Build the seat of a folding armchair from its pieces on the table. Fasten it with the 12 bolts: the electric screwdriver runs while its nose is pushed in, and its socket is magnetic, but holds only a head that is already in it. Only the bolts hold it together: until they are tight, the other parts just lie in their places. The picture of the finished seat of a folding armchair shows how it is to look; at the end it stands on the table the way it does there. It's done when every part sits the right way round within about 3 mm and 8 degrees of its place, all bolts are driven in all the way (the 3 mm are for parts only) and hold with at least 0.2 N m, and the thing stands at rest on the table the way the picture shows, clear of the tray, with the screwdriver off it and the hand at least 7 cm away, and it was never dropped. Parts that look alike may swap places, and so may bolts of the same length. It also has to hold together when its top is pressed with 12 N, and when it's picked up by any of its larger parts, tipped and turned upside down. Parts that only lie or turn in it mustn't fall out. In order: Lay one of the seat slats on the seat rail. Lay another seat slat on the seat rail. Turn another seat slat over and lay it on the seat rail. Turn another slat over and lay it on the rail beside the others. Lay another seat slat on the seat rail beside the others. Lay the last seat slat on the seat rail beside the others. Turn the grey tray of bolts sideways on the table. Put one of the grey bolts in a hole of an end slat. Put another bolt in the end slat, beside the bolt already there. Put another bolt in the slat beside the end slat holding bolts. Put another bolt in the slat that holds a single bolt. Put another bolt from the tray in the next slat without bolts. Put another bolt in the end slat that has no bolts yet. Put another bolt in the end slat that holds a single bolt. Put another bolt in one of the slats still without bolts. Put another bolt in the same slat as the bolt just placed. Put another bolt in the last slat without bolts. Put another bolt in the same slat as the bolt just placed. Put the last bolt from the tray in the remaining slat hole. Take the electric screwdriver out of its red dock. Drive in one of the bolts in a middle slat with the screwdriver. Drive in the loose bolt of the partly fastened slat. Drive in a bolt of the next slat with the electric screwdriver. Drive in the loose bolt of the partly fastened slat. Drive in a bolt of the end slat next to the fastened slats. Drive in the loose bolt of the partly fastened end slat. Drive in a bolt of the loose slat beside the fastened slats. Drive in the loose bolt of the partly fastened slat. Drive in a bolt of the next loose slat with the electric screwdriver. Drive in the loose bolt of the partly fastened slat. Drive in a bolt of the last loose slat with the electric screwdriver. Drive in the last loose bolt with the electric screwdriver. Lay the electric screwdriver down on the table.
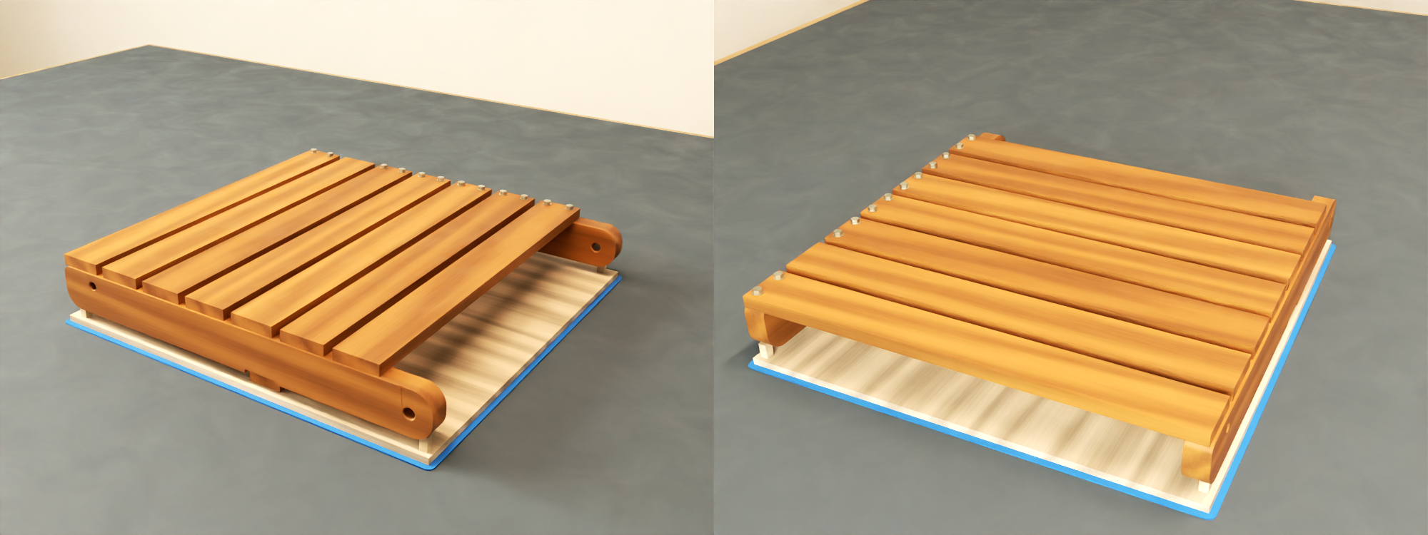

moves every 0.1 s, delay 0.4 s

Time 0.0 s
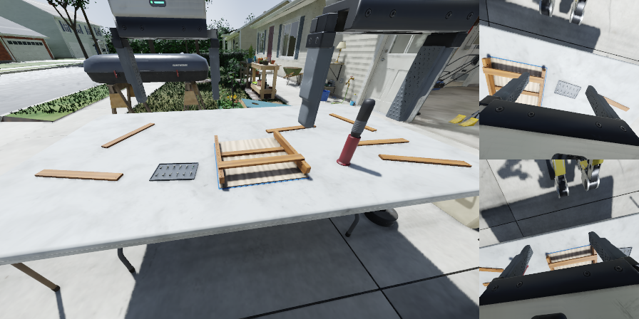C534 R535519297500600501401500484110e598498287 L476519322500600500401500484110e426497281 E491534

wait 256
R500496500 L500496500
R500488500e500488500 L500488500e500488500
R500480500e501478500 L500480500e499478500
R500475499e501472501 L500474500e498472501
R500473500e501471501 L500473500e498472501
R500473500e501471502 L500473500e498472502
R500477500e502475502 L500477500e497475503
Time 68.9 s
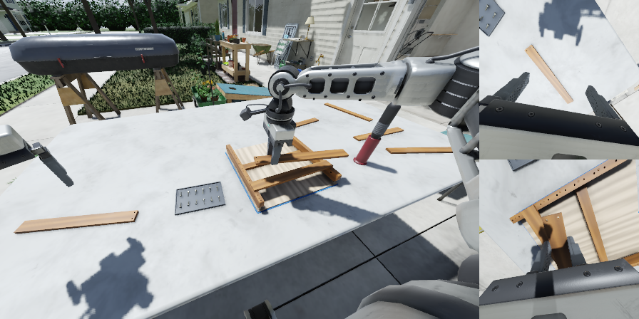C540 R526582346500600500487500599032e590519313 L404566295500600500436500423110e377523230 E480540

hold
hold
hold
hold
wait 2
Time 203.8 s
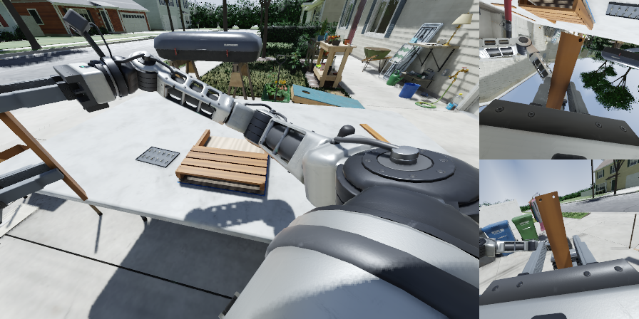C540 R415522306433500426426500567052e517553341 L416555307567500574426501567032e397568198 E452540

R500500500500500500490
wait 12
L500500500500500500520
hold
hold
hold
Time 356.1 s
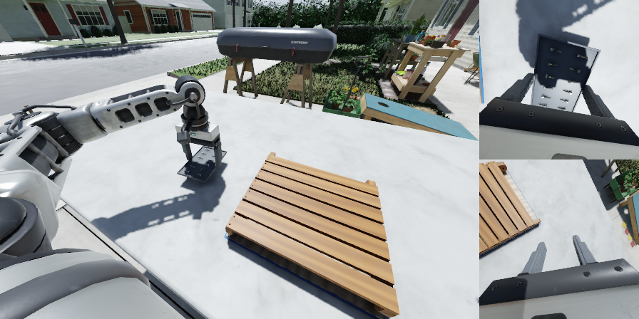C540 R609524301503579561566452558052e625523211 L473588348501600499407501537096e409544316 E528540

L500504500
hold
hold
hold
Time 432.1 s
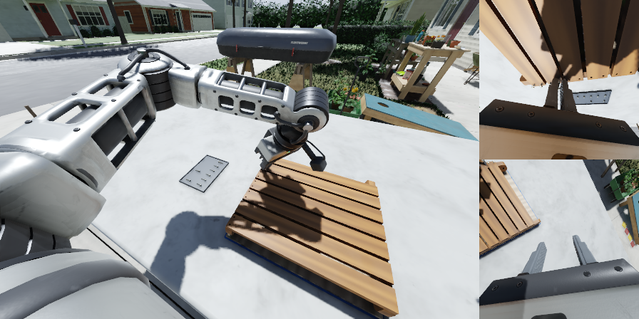C540 R609524301503579561566452558052e625523211 L520582337478591534416500446006e461523330 E528540

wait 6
L500500500500500500514
L500500500500500500503
hold
L500495500
L500488501
L496486503498499497500
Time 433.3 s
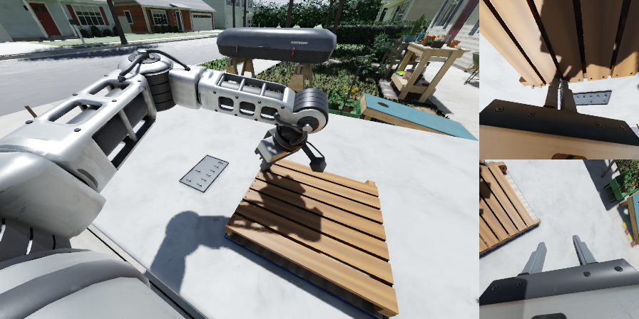C540 R609524301503579561566452558052e625523211 L520582337478591534416500446010e461523330 E528540

L491489506496498493504
L485497509493496489500
L482503510491495486500
L480507511490495484500e452509497
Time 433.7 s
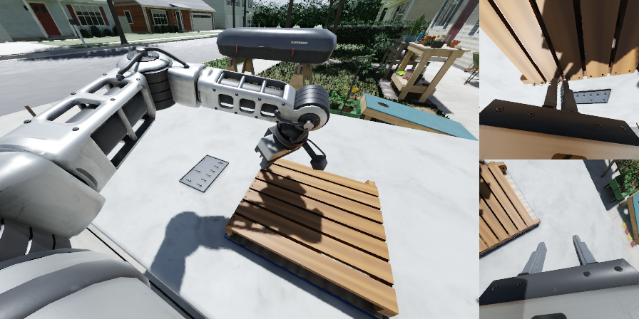C540 R609524301503579561566452558052e625523211 L520580337478591534416500446009e461522330 E528540

L480506511490495484500
L480506511490495485500
L480507512489495485500
L480507512488495485500
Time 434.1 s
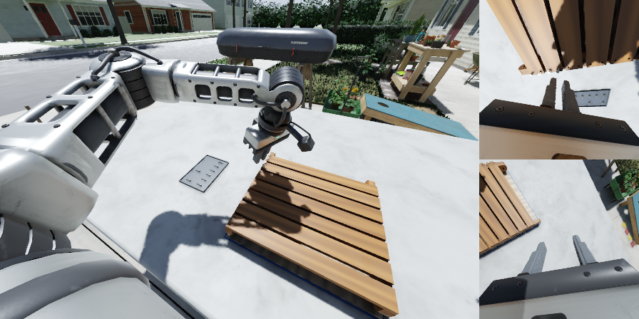C540 R609524301503579561566452558052e625523211 L514578341491597524420507441013e447523330 E528540

L480506512488495486500
L481505512488495486500
L481505512488495486500
L480505512487495487500
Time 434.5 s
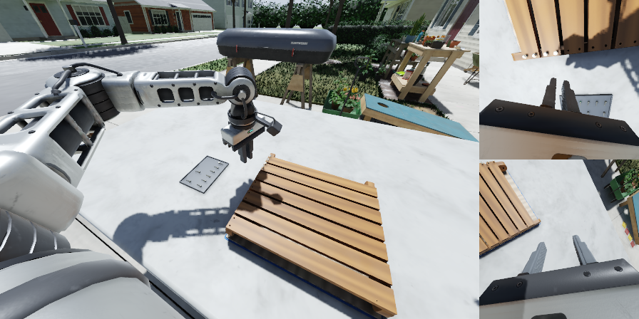C540 R609526301503579561566452558052e625523211 L506582346512599509427515433013e428529327 E528540

L480505511487495487500
L480504510486495487500
L480504510486496488500
L480504511486496488500
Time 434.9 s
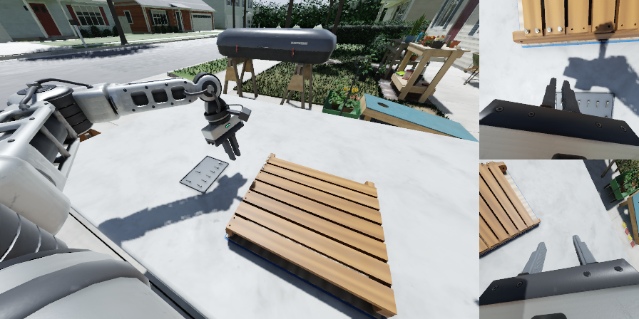C540 R609525301503579561566452558052e625523211 L498584351533594494436517425013e416534321 E528540

L479504511485496488500
L479503511485497489500
L481504511486497489497
L487510508489497492500
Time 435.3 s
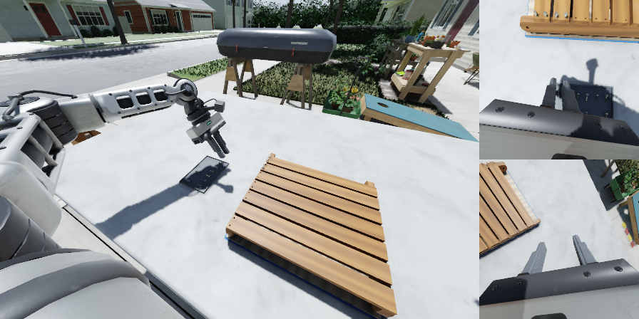C540 R609525301503579561566452558052e625523211 L489586355550584478444512418013e410538317 E528540

L494516503493498495500
L500513500
L501506500499500499500
hold
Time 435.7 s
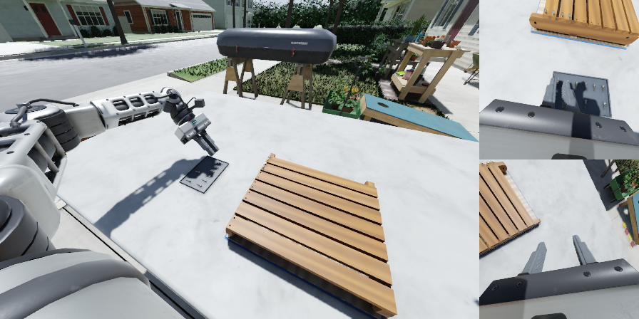C540 R609525301503579561566452558052e625523211 L480587360565567465450503414009e410541317 E528540

hold
L500500500500500501500
hold
hold
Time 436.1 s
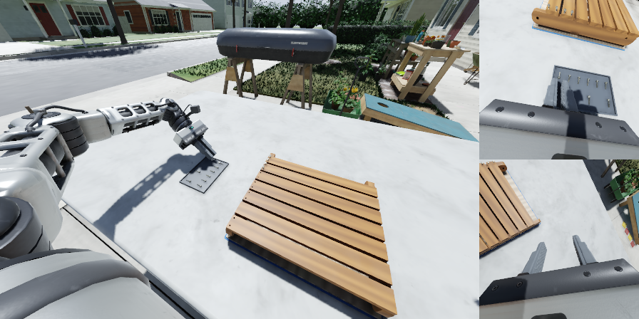C540 R609525301503579561566452558052e625523211 L479592361569561462451500413009e412544318 E528540

hold
hold
hold
hold
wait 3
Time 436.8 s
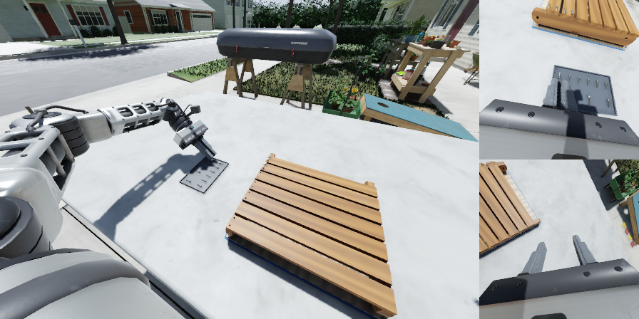C540 R609525301503579561566452558052e625523211 L479592361569562462451500413009e412544318 E528540

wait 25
L504501498500497500500
L509502496500494500500
L511502494500492500500
L512502494500492500500
L511503494500493500500
L509505495500494499500
L505504497
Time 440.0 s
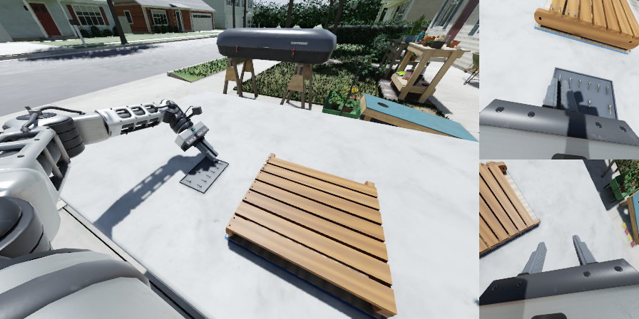C540 R609525301503579561566452558052e625523211 L481593360571562466456500410009e410544317 E528540

L501502498500499500500
L499501498
L498501497
hold
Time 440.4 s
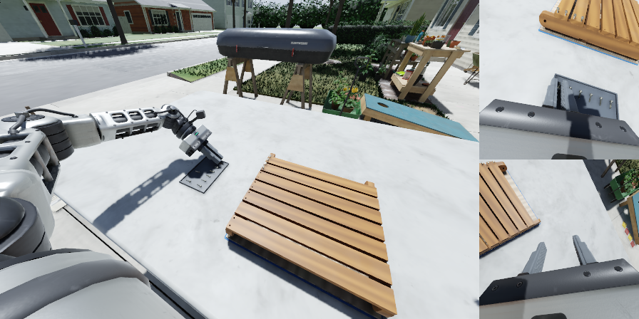C540 R609525301503579561566452558052e625523211 L485594358574561473466500406009e407544314 E528540

hold
L500501500
L500502500
L500503500
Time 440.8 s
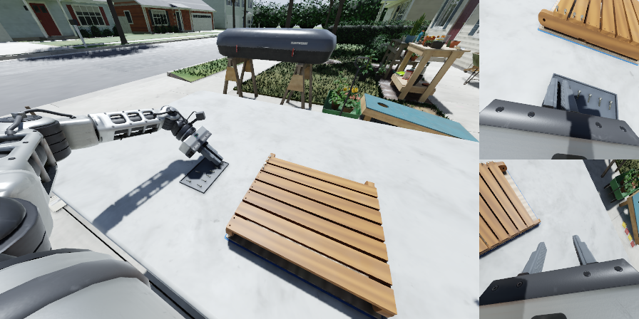C540 R609525301503579561566452558052e625523211 L485595357574562473466500406009e406544313 E528540

L500503500
L500502500
hold
L500501500500500500491
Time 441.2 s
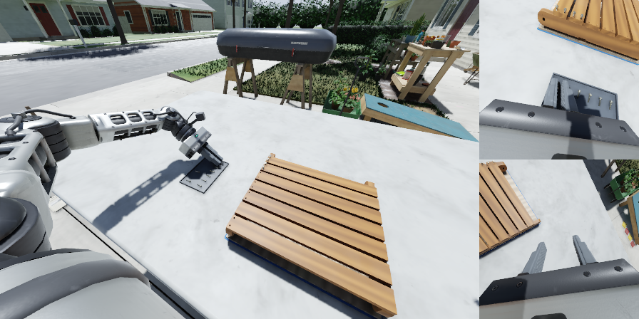C540 R609525301503579561566452558052e625523211 L485595357574562473466500406009e406544313 E528540

hold
hold
hold
hold
hold
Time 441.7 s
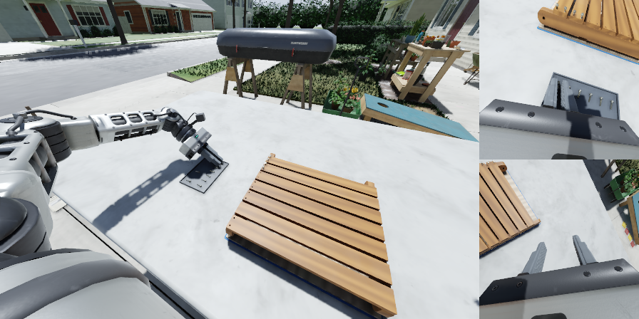C540 R609525301503579561566452558052e625523211 L485596357574561473466500406006e406544313 E528540

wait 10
L500495500
L501485499501501501500
L504480497505502503500
L509486494510503506500
L512492491514505508500
L514494490515506509500
L514495491515506509500
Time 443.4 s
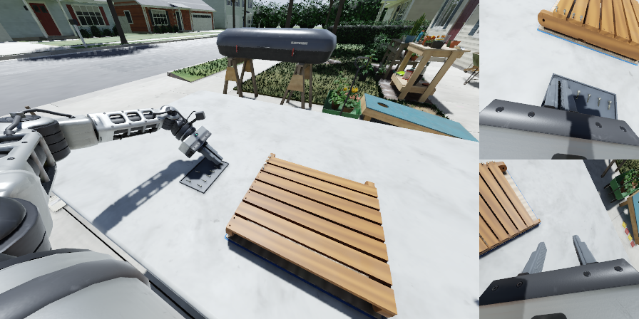C540 R609525301503579561566452558052e625523211 L485593356574562473465500406006e405543313 E528540

L514496491515506509500
L514496490515506510500
L514495490515507510500
L514495490514508511500
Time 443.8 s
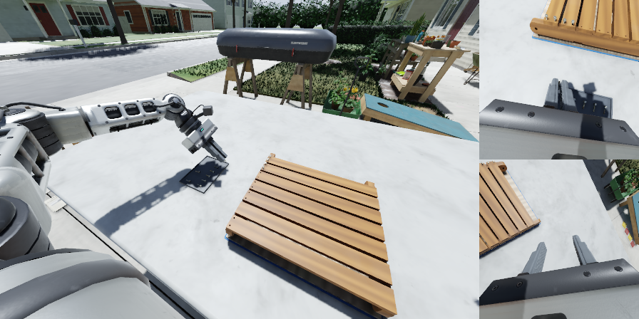C540 R609525301503579561566452558052e625523211 L490588353565574481459513410006e404540312 E528540

L514495490513508511500
L514494490513508512500
L513494490513508512500e518490513
L512494490512508512500
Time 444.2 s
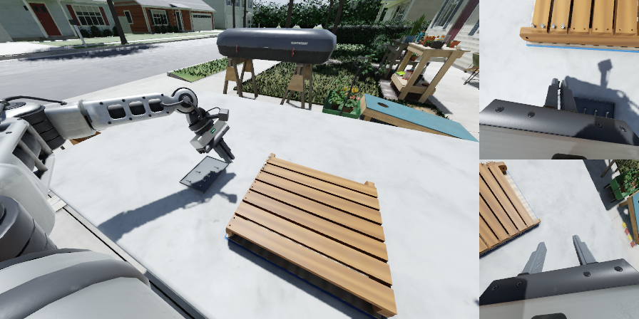C540 R609525301503579561566452558052e625523211 L496587349552585493447525419006e406538314 E528540

L513494490512508513500
L513494490511508513500
L513493490510509514500
L513493490510509514500
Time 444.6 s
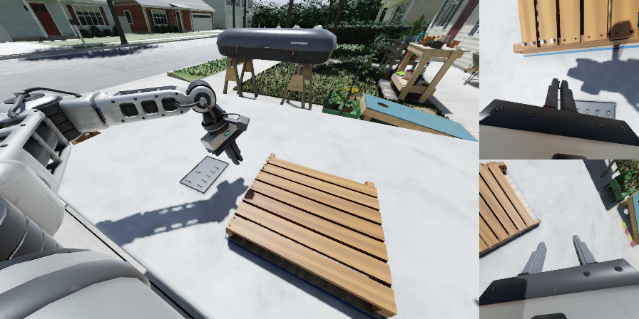C540 R609526301503579561566452558052e625523211 L502584345536593506434530431006e413536319 E528540

L514493490509509514500
L513493490508508515500
L513492490508508515500
L513493490508508515500
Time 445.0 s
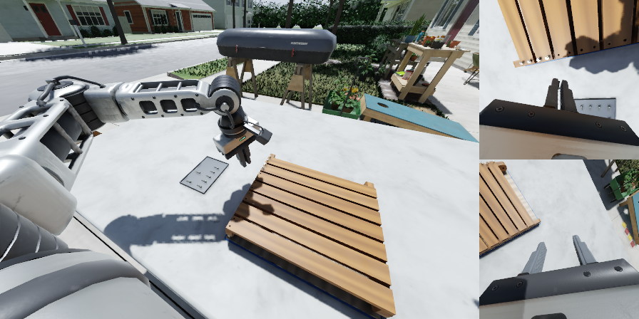C540 R609526301503579561566452558052e625524210 L507582340519597518420526445006e425533326 E528540

L512494491508508514500
L510500493506507512500e531490501
L507511495504505508500
L503514498
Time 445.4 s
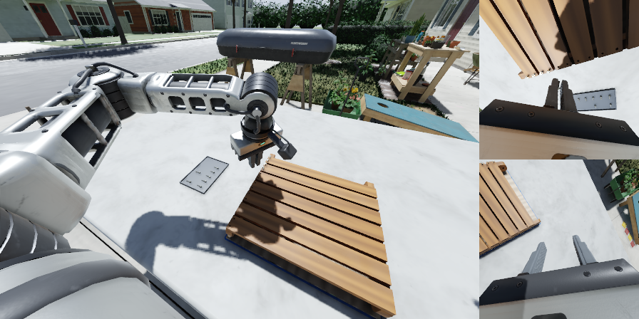C540 R609526301503579561566452558052e625524210 L513579336501596529410514459006e441528330 E528540

hold
L500502499500500500500
L500500499
hold
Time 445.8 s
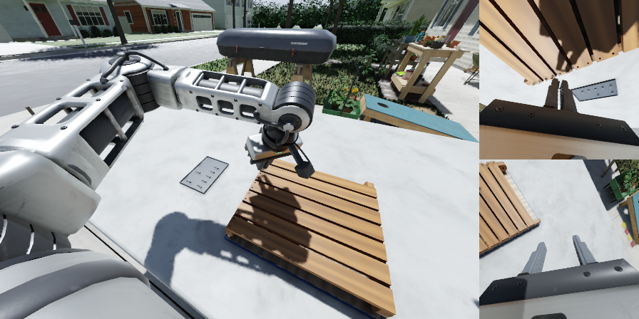C540 R609526301503579561566452558052e625524210 L517579333488592538405501469006e454524331 E528540

hold
hold
hold
hold
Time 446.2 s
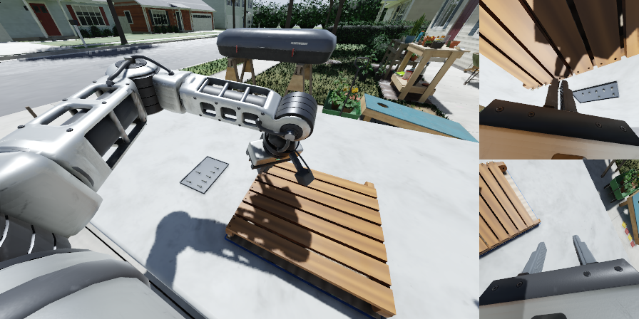C540 R609526301503579561566452558052e625524210 L517581333487591539405500469006e455525331 E528540

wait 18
L500501500
L500502500
L500503500
hold
L500502500
hold
L500502500
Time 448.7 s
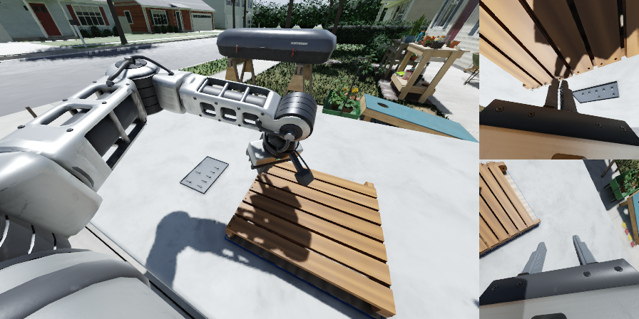C540 R609526301503579561566452558052e625524210 L517582333488591539405500469006e455526331 E528540

hold
L500502499
L500502499
L500502500
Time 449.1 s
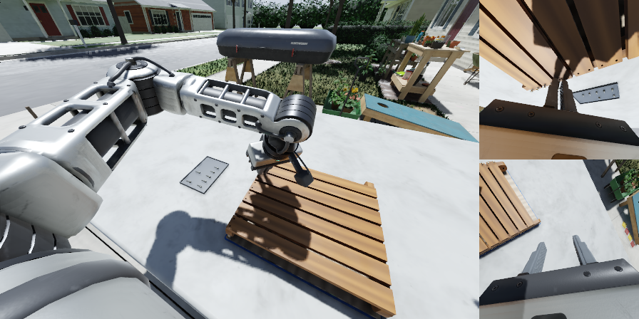C540 R609526301503579561566452558052e625524210 L517583333488591539405500469006e455526331 E528540

L500502500
hold
L500501500
hold
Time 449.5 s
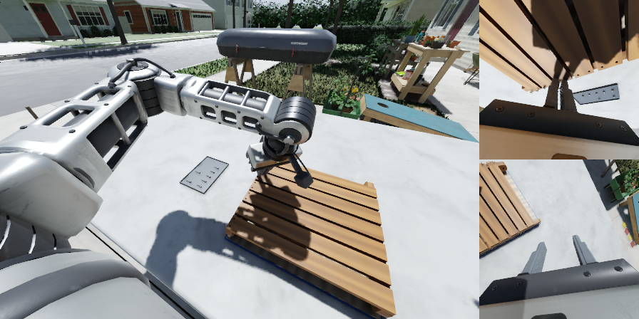C540 R609526301503579561566452558052e625524210 L517583333488591539405500469006e455526331 E528540

hold
hold
hold
hold
hold
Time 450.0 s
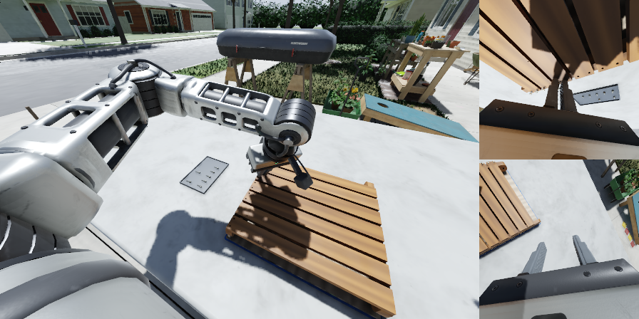C540 R609526301503579561566452558052e625524210 L517584333488591539405500469006e455527331 E528540

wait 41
L500500500500500500515
L500500500500500500503
hold
hold
hold
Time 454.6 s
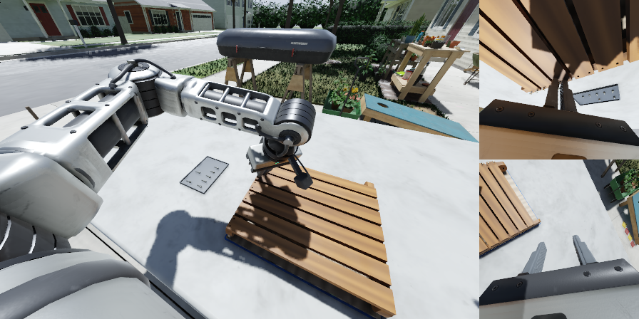C540 R609526301503579561566452558052e625524210 L517584333488591539405500469008e455527331 E528540

hold
hold
hold
hold
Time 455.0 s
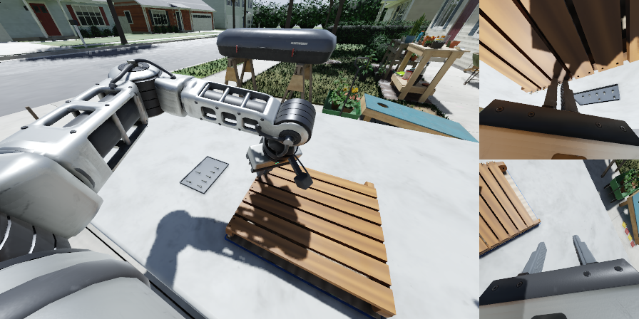C540 R609526301503579561566452558052e625524210 L517584333488591539405500469009e455527331 E528540

L500496500
L500489500
L498478503500501498500
L495469508500501494500
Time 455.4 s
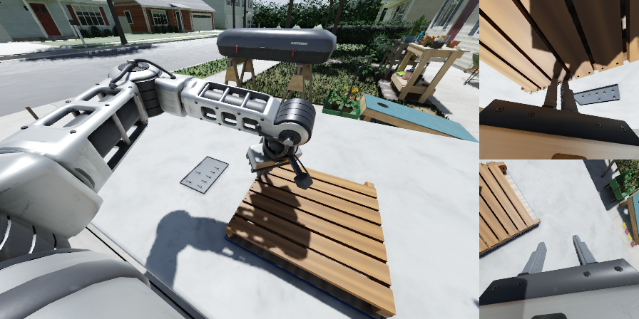C540 R609526301503579561566452558052e625524210 L517584333488591539405500469009e455527331 E528540

L491461514500502489500
L488456519500503486500
L486453523500504484500
L485453524500504483500
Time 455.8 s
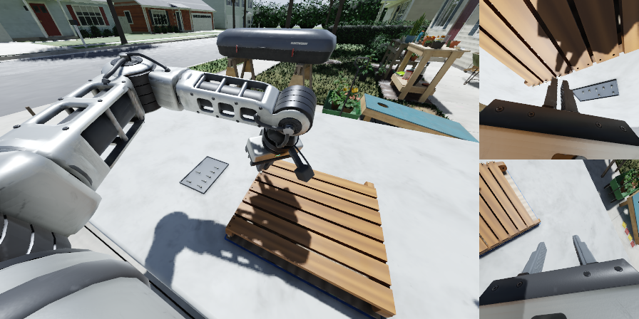C540 R609526301503579561566452558052e625524210 L517577334490592539405502470009e454525331 E528540

L486453524500503483500
L486452524500503483500
L486452523501503483500
L486453522501503483500
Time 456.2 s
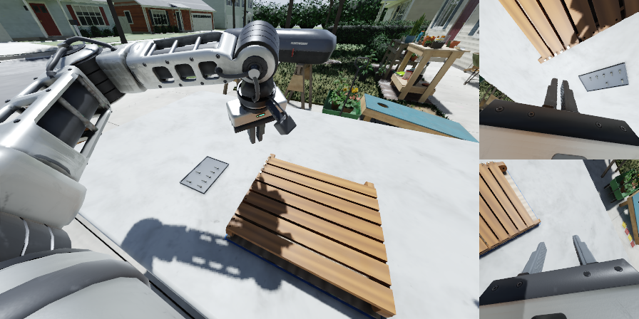C540 R609526301503579561566452558052e625524210 L512558342512591539406523474009e437520328 E528540

L488459520500503485500
L490467516500502489500
L494480510501501493500
L498492505
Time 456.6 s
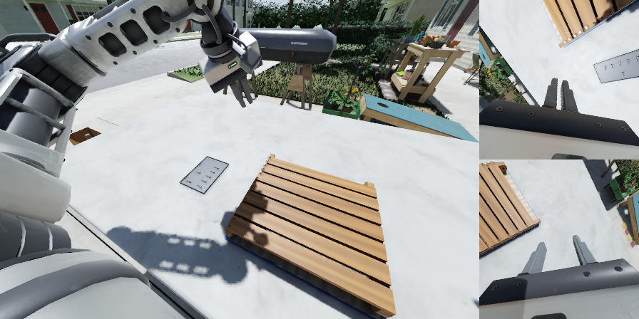C540 R609526301503579561566452558052e625524210 L505538352536585538414546479009e421520323 E528540

L500499501
hold
hold
L500500500
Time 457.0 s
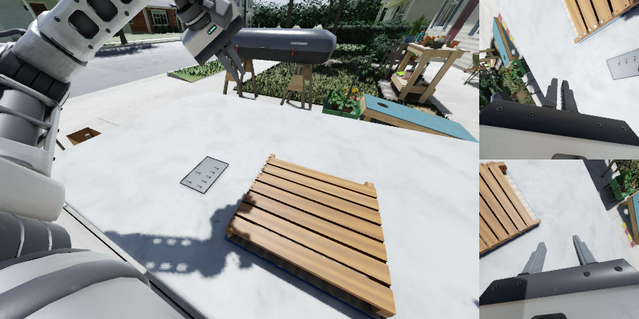C540 R609526301503579561566452558052e625524210 L502526358549579537421558481009e416520320 E528540

R501500499 L502500500500501500500 B498500495
R503500495501501500500 L506500500 B495500488
R507500490501503500500 L512500499500502500500e507495502 B492500479
R509500486500503500500 L516499498500503500500 B490500470
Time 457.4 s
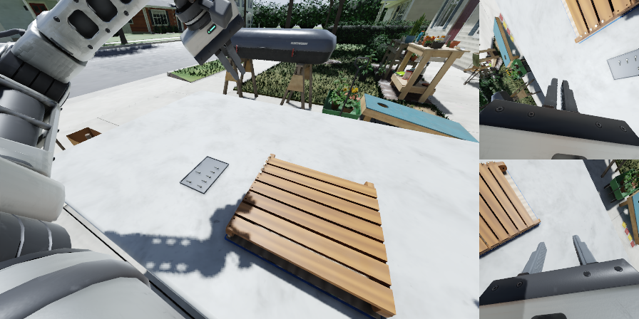C540 R609526301503579561566452558052e625524210 L502526358549579538421558481009e416520320 E528540

R510500485500503500500 L517499498500504500500 B487501462
R510499485500504500500 L518500498500504500500 B484501455
R509500485500504500500 L517500498500504500500 B481501448
R509500486500503500500 L517500498500503500500 B479501442
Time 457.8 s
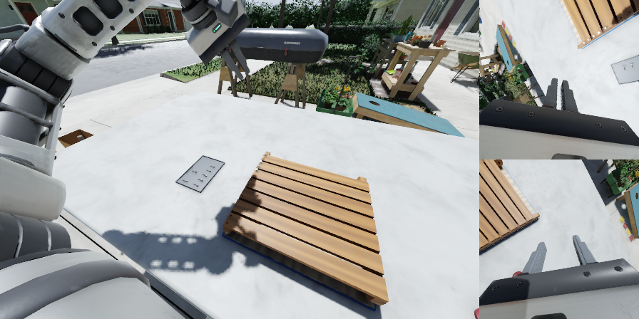C540 R611525298505579562567452556052e626523210 L505525358550579536421558483009e417519320 E528540

R509500486500503500500 L516500497500503500500 B477501436
R507499487500503500500 L514500497500503500500 B475501431
R507500488500503500500 L513500498500503500500 B473502426
R506500490500503500500 L511500498 B472502422
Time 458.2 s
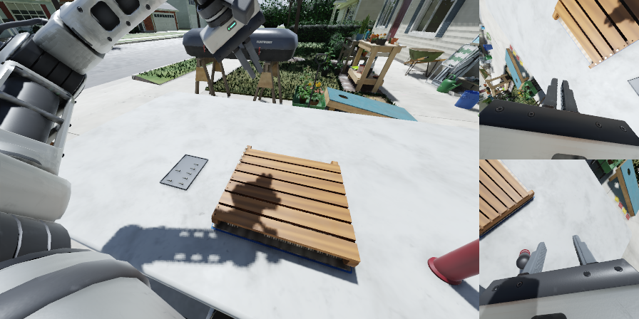C540 R615525292508579561570452553052e627525206 L513525357552579533420558488009e421517322 E528540

R504500491 L509500498501502500500 B471502419
R504500493500501500500 L508500498 B470502417
R503500494500501500500 L506500499500501499500 B469503416
R501499496 L503500500 B470503416
